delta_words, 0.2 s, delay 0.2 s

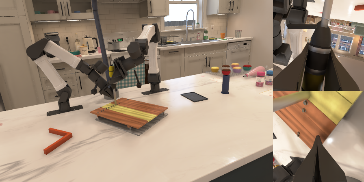R -149 359 1013, 66 76 -2, -76 66 0, 0. L -141 241 947, -92 38 -5, 6 0 -100, 32. Camera 412, -2 30 95, 100 7 0

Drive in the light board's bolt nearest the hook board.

R tipaway 0 L up 2 away 1 tipaway 0 close 10
